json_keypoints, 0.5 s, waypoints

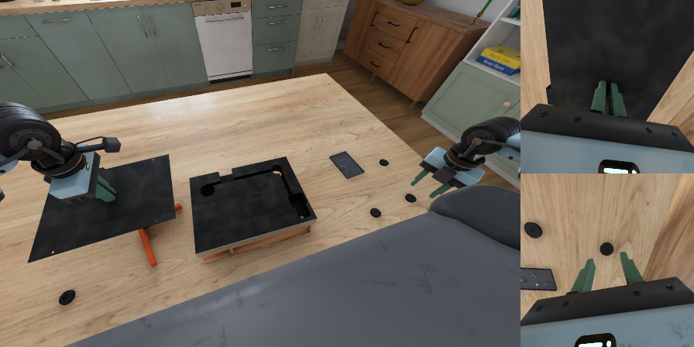R 317 -597 70, 0 -1 -100, -94 -35 0, 46. L 523 255 155, 7 1 -100, -100 -2 -7, 7. Base. Head -18 53. Camera 179 -23 556, 57 -19 -80, -32 -95 0
{"right": {"points": [317.2, -596.1, 190.5, 348.0, -585.7, 70.4, 286.4, -608.4, 70.6]}, "left": {"points": [514.7, 254.6, 274.7, 508.9, 255.2, 154.1, 536.2, 255.8, 155.9]}, "base": [0.0, 0.0, 0.000], "head": [-0.321, 0.924]}

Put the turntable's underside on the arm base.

{"right": {"points": [317.2, -596.2, 190.4, 347.8, -585.8, 70.2, 286.2, -608.5, 70.5]}, "left": {"points": [493.3, 151.1, 276.6, 489.0, 151.5, 156.3, 509.3, 151.7, 157.2]}, "head": [-0.318, 0.925]}
